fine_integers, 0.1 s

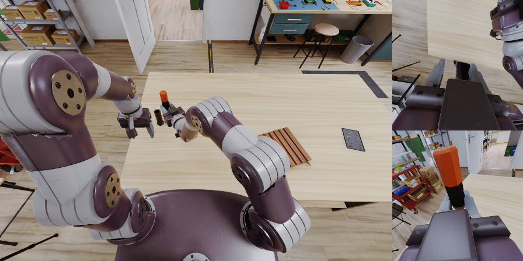R 567 167 1013, 81 55 -18, 56 -83 0, 32. L 350 216 1098, -1 0 -100, 6 -100 0, 60. Base. Camera 13 4 1636, 55 1 -83, 2 -100 0
56671,16693,101289,-20678,-6312,-17155,3170,34987,21560,109849,31395,876,-190,5993,0,0,0

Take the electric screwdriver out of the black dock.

53536,13422,99969,-20682,-6093,-17335,2186,36626,18817,109756,31337,-2137,-205,5993,-1,6,0
